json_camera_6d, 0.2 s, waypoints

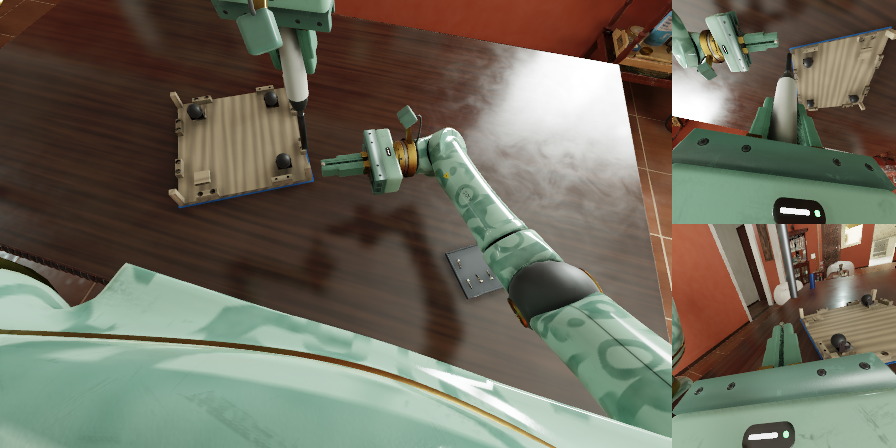R -14 -101 521, -99 13 -5, -14 -89 43, 3. L -51 -204 357, 5 15 99, -98 -18 8, 30. Base. Camera 1322, 0 -44 -90
{"right": {"position": [-0.014, -0.101, 0.521], "rotation": [-0.013, -0.432, -0.902, -0.141, -0.892, 0.429], "gripper": 0.003}, "left": {"position": [-0.051, -0.204, 0.357], "rotation": [-0.191, 0.972, -0.134, -0.980, -0.181, 0.081], "gripper": 0.030}, "base": [0.000, 0.000, 0.000]}

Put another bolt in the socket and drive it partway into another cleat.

{"right": {"position": [-0.016, -0.102, 0.520], "rotation": [-0.014, -0.436, -0.900, -0.138, -0.890, 0.434], "gripper": 0.005}, "left": {"position": [-0.029, -0.189, 0.336], "rotation": [-0.191, 0.972, -0.135, -0.980, -0.181, 0.086], "gripper": 0.000}, "base": [0.000, -0.001, 0.000]}
